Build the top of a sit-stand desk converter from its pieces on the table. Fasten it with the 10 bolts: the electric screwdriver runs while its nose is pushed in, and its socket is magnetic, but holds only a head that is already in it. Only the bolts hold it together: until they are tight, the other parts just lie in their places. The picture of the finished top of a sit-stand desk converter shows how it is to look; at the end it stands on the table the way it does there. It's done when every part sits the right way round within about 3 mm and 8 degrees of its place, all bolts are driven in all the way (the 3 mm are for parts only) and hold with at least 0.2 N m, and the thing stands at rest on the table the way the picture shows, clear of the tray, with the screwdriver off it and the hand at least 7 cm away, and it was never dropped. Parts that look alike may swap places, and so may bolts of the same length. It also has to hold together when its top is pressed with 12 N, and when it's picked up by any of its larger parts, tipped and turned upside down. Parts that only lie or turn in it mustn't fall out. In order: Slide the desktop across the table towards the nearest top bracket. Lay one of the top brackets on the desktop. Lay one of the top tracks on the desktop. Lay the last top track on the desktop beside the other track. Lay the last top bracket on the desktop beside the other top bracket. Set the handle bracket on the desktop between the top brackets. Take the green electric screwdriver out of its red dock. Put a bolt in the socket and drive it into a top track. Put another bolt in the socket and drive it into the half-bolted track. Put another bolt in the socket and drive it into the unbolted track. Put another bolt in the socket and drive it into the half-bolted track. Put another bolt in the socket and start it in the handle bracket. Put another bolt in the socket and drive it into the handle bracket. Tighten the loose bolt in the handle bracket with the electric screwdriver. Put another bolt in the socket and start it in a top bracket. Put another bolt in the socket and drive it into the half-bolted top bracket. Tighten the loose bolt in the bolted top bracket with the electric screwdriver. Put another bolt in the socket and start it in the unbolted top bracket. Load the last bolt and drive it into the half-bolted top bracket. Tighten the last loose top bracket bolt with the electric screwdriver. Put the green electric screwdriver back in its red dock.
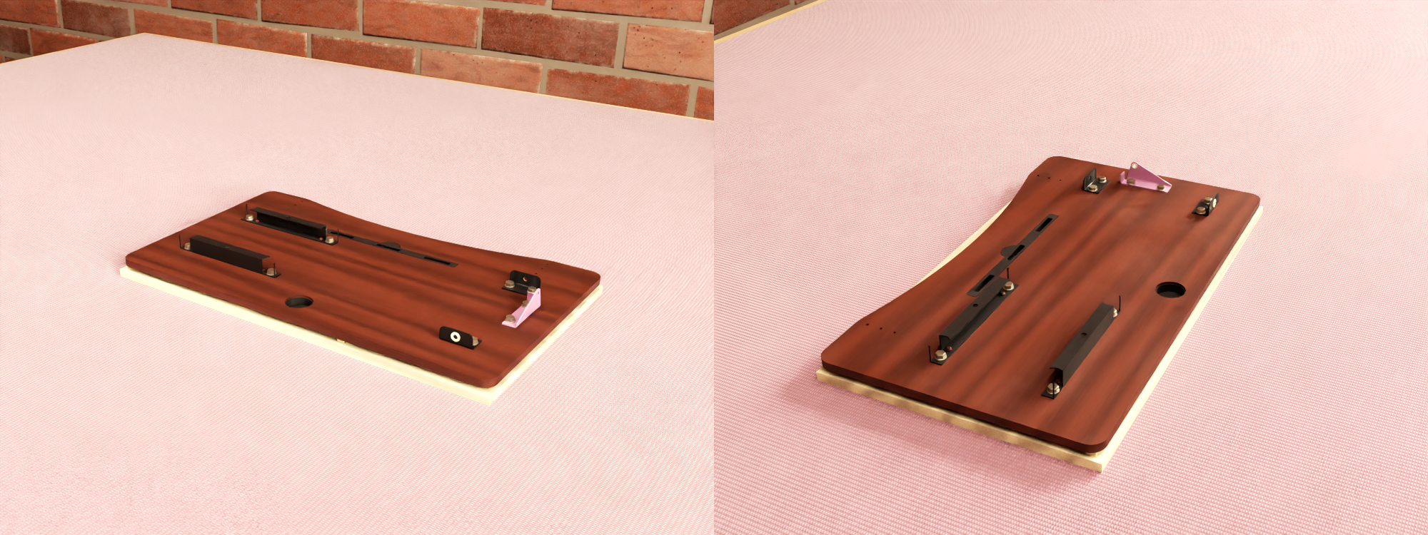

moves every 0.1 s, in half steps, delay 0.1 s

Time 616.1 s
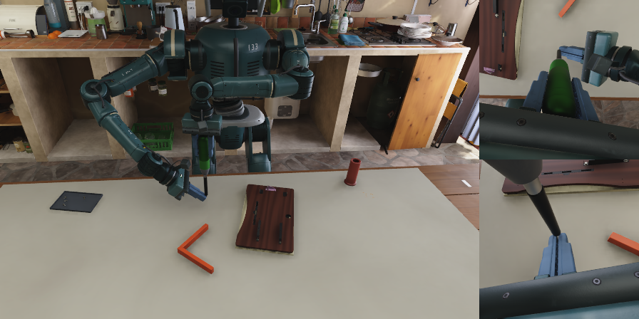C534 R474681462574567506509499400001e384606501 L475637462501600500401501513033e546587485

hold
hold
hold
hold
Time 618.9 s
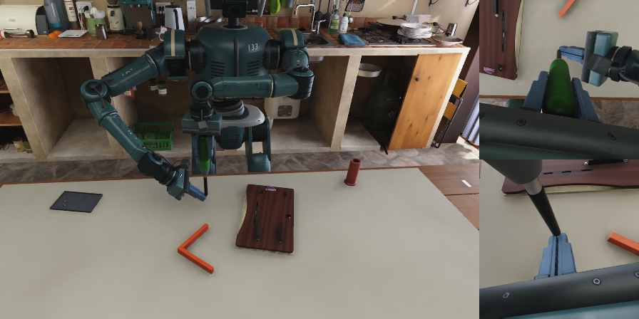C534 R474681462574567506509499400001e384606501 L475637462501600500401501513033e546587485

hold
hold
hold
hold
hold
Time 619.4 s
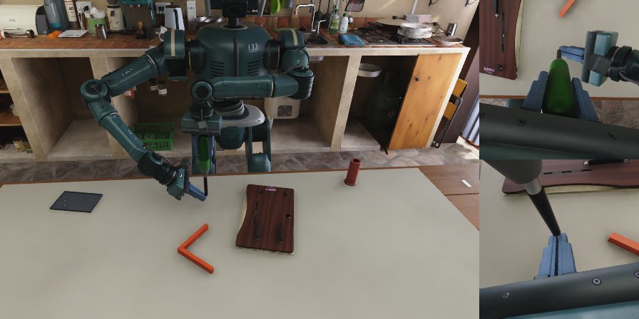C534 R474681462574567506509499400001e384606501 L475637462501600500401501513033e546587485

hold
hold
hold
hold
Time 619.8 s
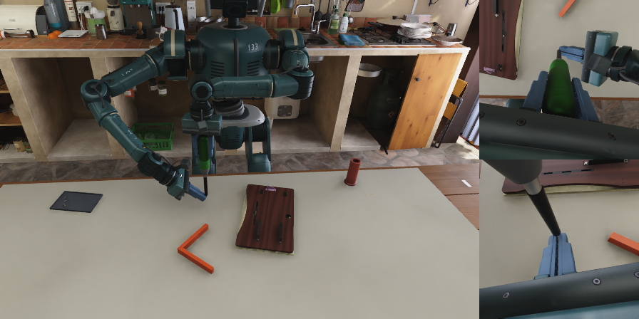C534 R474681462574567506509499400001e384606501 L475637462501600500401501513033e546587485

hold
hold
hold
hold
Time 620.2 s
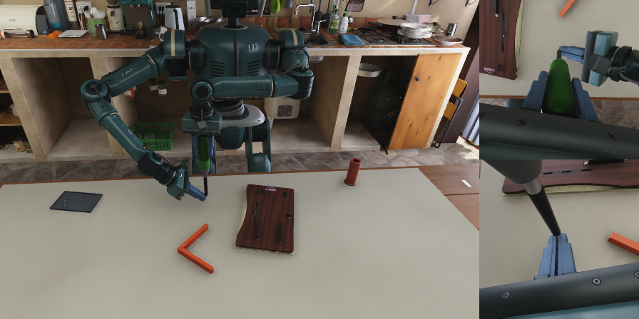C534 R474681462574567506509499400001e384606501 L475637462501600500401501513033e546587485

hold
hold
hold
hold
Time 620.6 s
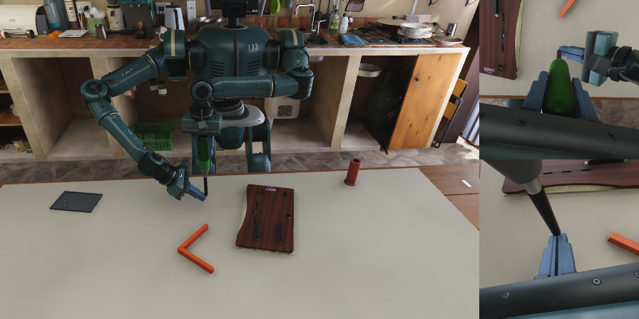C534 R474681462574567506509499400001e384606501 L475637462501600500401501513033e546587485

hold
hold
hold
hold
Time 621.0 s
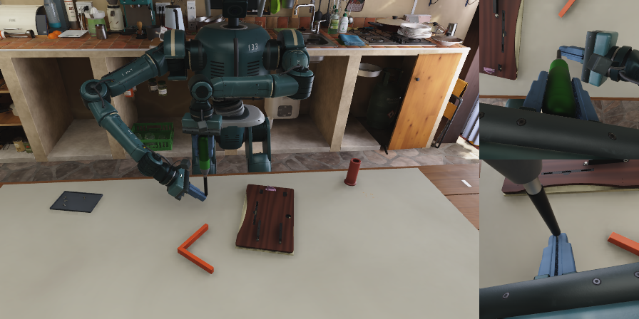C534 R474681462574567506509499400001e384606501 L475637462501600500401501513033e546587485

hold
hold
hold
hold
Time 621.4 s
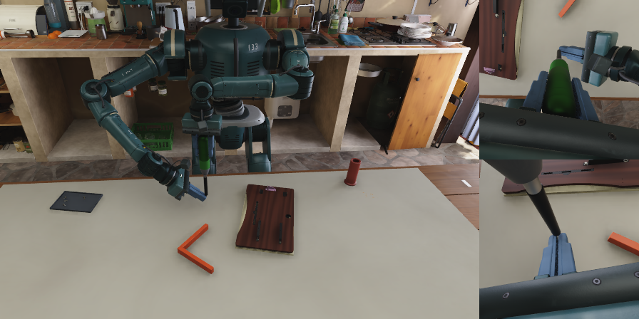C534 R474681462574567506509499400001e384606501 L475637462501600500401501513033e546587485

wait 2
L500500500
L500498500
L500494500
L499492502
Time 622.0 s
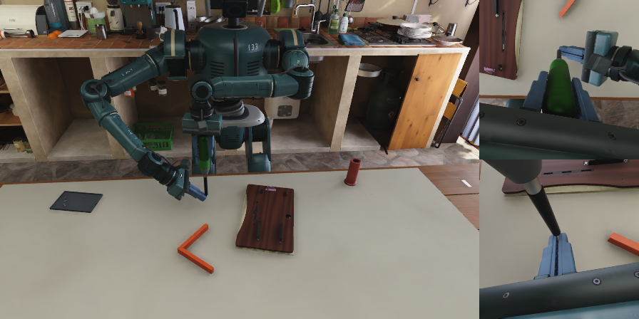C534 R474681462574567506509499400001e384606501 L475637462501600500401501513033e546587485

R497500500 L499490502
R488502499501500496500 L500488500
R482506497500500493515 L501486498
R485506497503500482511
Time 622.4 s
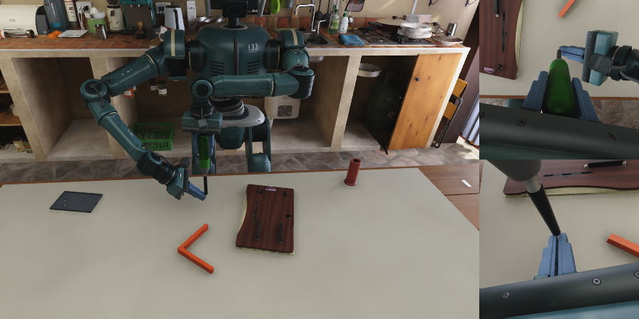C534 R473680462576565506509499400001e384606502 L475636462500600499401500513033e546586485

R496500499504500471500
R500496500504502464500 L500498500
R503492500504502461500
R504490501504500461500
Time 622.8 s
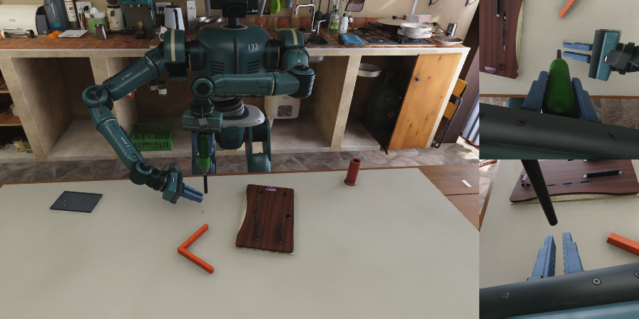C534 R472680461588546507508500400012e383617508 L475635462500600500401500513033e546585485

R503490500503500462500
R503492500502500467500
R500494500503500472500
R502496501502500484500
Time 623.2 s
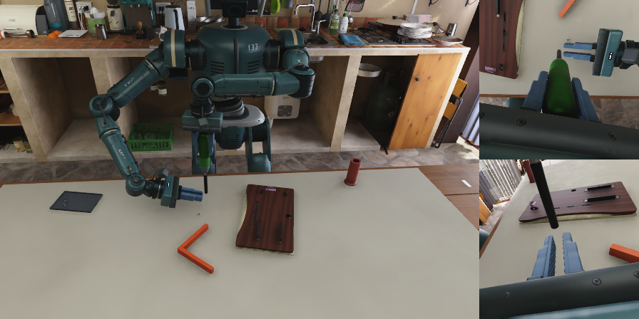C534 R472679461597525508508499400012e386623510 L475635462500600500401500513033e546585485

hold
R500500500
hold
hold
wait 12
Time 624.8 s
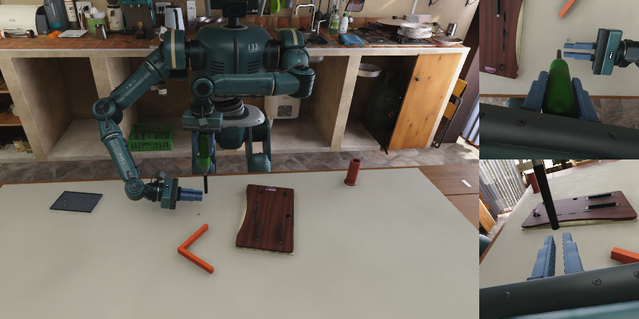C534 R472678461598518508508500400012e387626510 L475635462500600500401500513033e546586485

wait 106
L500490500
L499474502
L517468500
L548474495
L580486491
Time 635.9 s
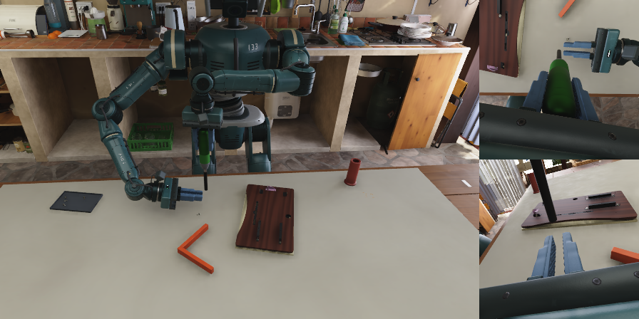C534 R472678461598518508508499400012e387626510 L476631462500600500401500513033e547583485

L597498492
R501504498499500509497 L605506492
R500510497493500527500 L603508491
R498516496486498547500 L601506489
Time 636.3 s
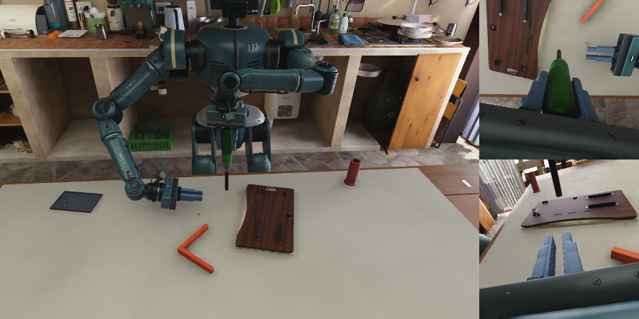C534 R472679461597523508508499400009e386623510 L498631460500600500401500513033e571584487

R495520494482496559500e484430471 L600504491
R493522493481494563500 L600504491
R491522491482492566500 L600508488
R491520491484492567500 L593510491
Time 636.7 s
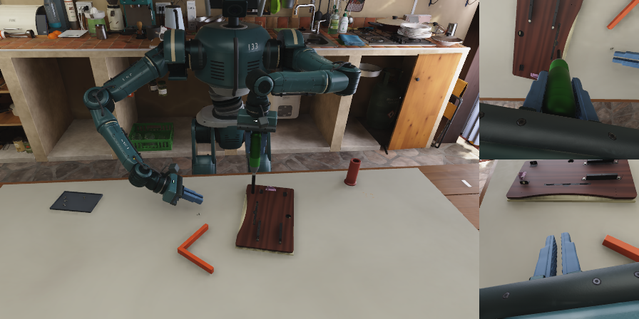C534 R471683460582557506513492401009e384612505 L517632458500600500401500513033e584585491

R490518490484492567500 L584508494
R487516491485490568500 L567504496
R485514489487490569500e574440435 L547502497
R482514487487490569500 L526500499
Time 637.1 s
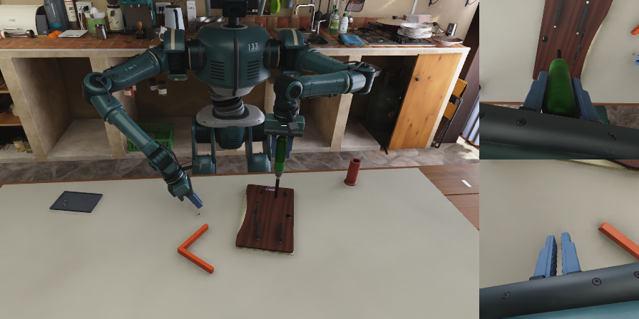C534 R470687459546589502525490404009e393595491 L535634457500600500401500513033e597587498

R482512487488490568500e584488452
R485506489491490557500 Le500498500
R489504495494494543500
R494500495497496528500
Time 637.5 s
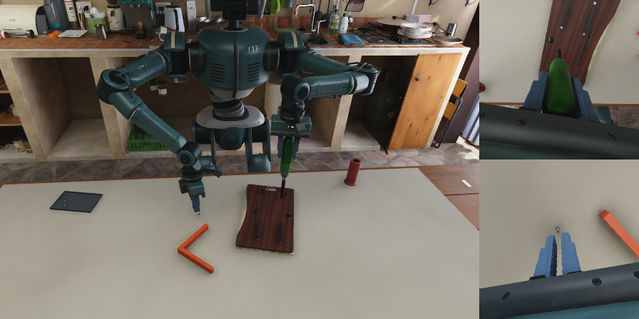C534 R467689456500600496536496407009e409590480 L538635456500600500401500513033e599588500

L500500500500498500500
R500500500500500503500
hold
L499498502
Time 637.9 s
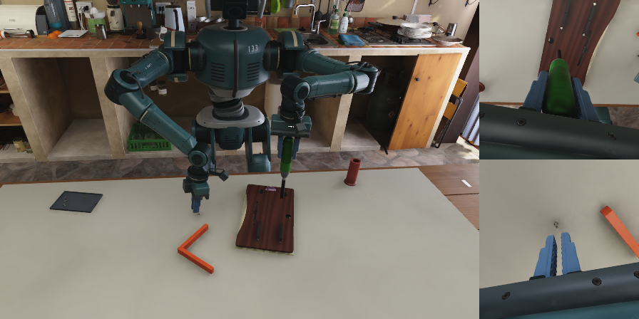C534 R466689456488599495537500407009e416589478 L538634456500600500401500512033e599587500

hold
hold
L500498500
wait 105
R502504501500502500500
R502508501500504500500e497514500
R500512503500506500500 Le500500500
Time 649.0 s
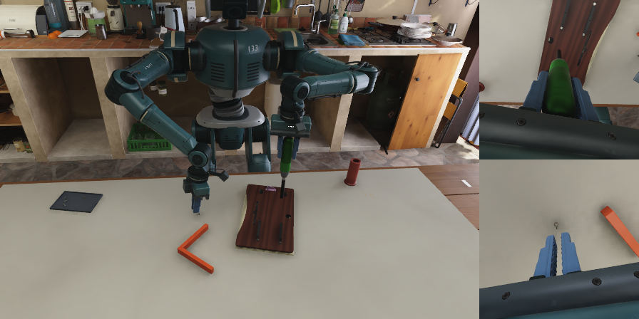C534 R466690456488599495536500407009e416590478 L538634456500600500401500512033e599587500

R499512502500506500500e492522504
R500510500498506499500
R498514503500506500500
R499510502500506500500
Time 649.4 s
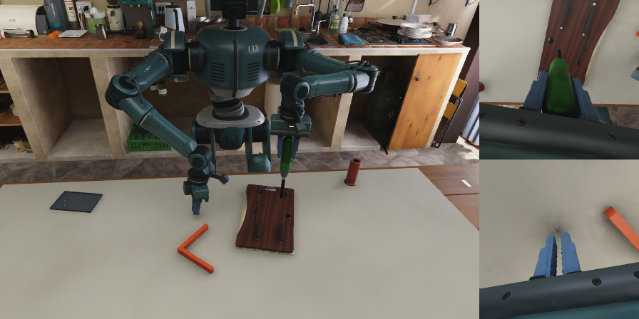C534 R466693456488599495532499405009e415594479 L538634456500600500401500512033e599587500

R500510503500506500500
R500510503500506500500
R500510500500504500500
R501508498500502500500
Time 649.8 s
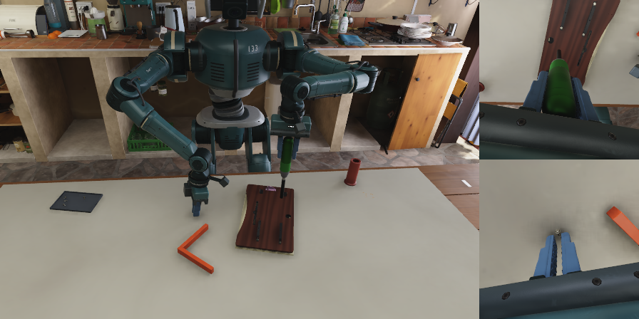C534 R466695457488599496528500404009e415595479 L538634456500600500401500512033e599587500

R500506497500502500500
R498506499
R500506500
R500500500
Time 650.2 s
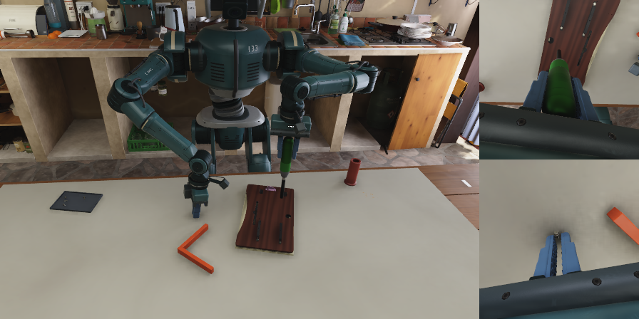C534 R466696456488599496527500404009e416597479 L538634456500600500401500512033e599587500

hold
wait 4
R500500500500500500491
hold
hold
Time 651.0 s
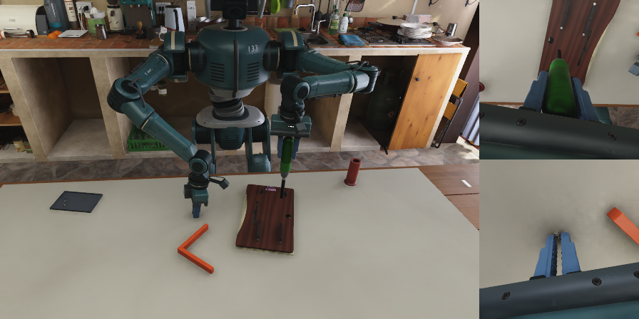C534 R466696456488599496527500404004e416596479 L538634456500600500401500512033e599587500

hold
hold
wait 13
R500494500 L492496501
R499478502 L473494503
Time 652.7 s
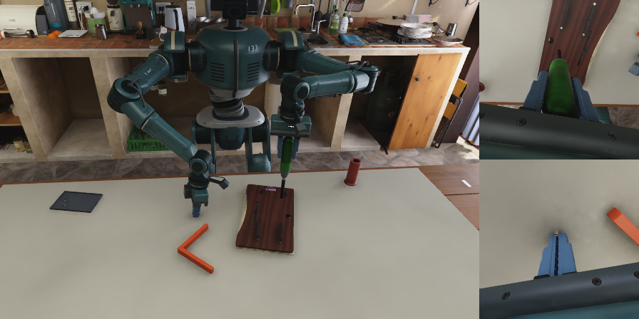C534 R466696456488599496527500404002e416596479 L538634456500600500401500512033e599587500

R499464502501500496500 L449490505
R500456503502502484500 L423484508
R501460506502504470500 L404478510
R500478507507506453500 L396476511
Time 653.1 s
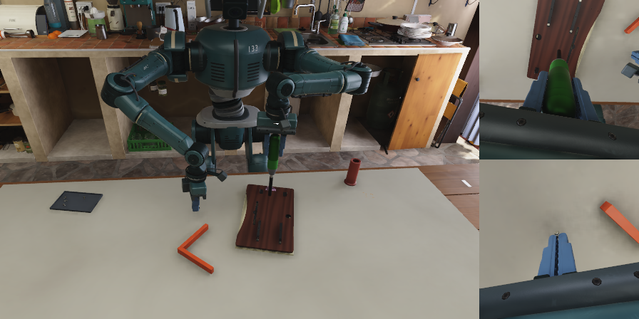C534 R466688456496600497526498403002e411593480 L526632458500600500401500512033e592586495

R500494510509508443500 L396476514
R499496512510510438500 L397478512
R499492509510508438500 L399478511
R497492508510508438500 L399480511
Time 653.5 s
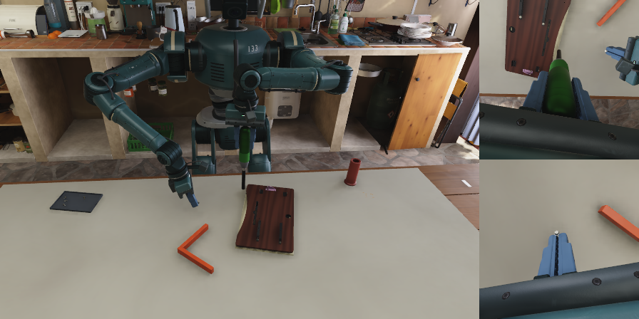C534 R466686459536593502519495402002e393596491 L503628460500600500401500512033e575583488

R495490506510508438500 L399484511
R494490508511506437500 L398484508
R497488508513506438500 L409492506
R504486508513504438500 L438518504
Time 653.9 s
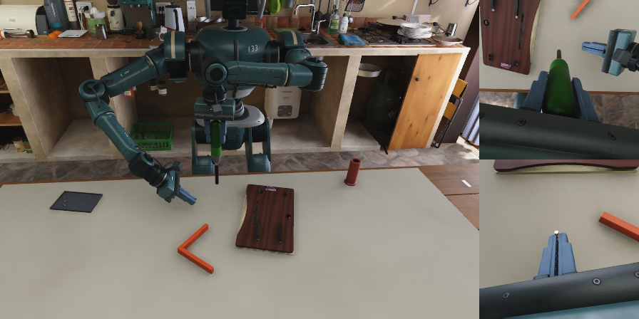C534 R464683460577563506510497401002e381611507 L479625462500600500401500512033e550580486

R520484510511504447500 L469540502
R542490510506502467500 L489540502
R552494510503500485500 L499526502
R544496507 L500512503
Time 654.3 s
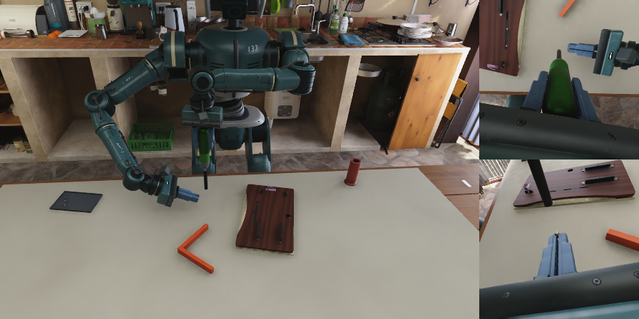C534 R471681462591540507508500400002e383620509 L475632463500600500401500512033e546584485

R526498504
L500498500
R503500502
hold
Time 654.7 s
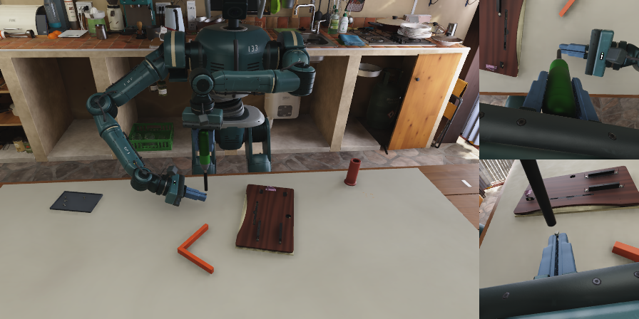C534 R475681462591540507508500400002e384620509 L475633463500600500401500512033e547584485

R500500500
hold
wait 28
L500502500
L498506499
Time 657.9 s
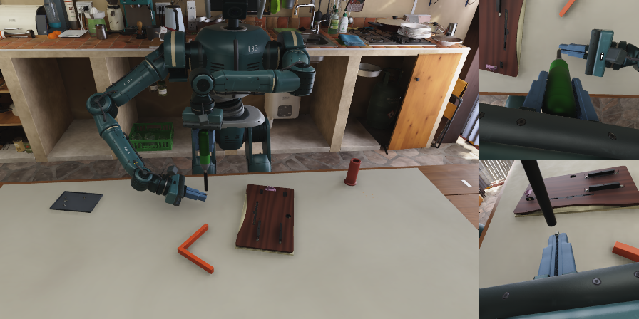C534 R475681462591540507508500400002e384620509 L475633463500600500401500512033e547584485

L498510499500502500500
L500510500
L500508500
L500506500
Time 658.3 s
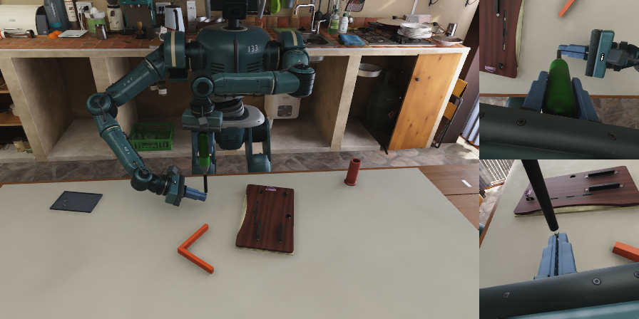C534 R475681462591540507508500400002e384620509 L475635463500600500401500513033e546585485

L500506500
L499506502
hold
hold
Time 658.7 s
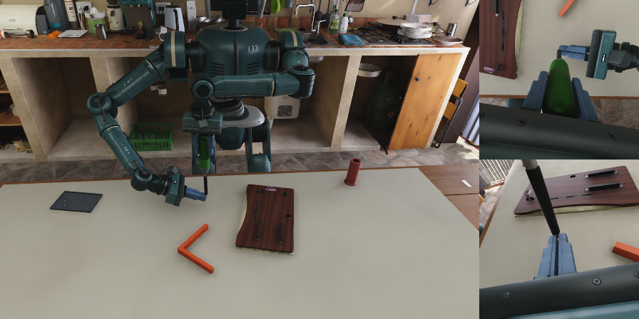C534 R475681462591540507508500400002e384620509 L475637463500600500401500513033e546586485

hold
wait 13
L500498500500494500500
L500500500500480500500
L502500501500468500500
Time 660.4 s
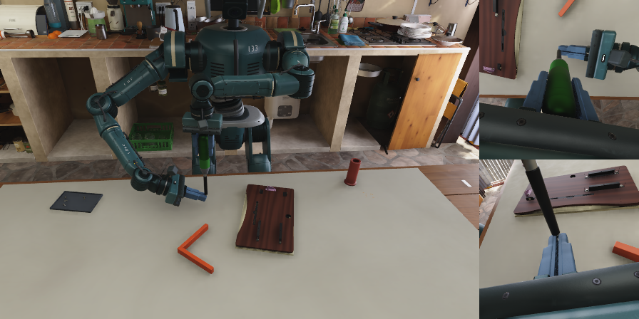C534 R475681462591540507508500400002e384620509 L475637463500600500401500511033e546586485

L502500501500462500500
L502500501500462500500
L500500500500462500500
L497500500500462500500
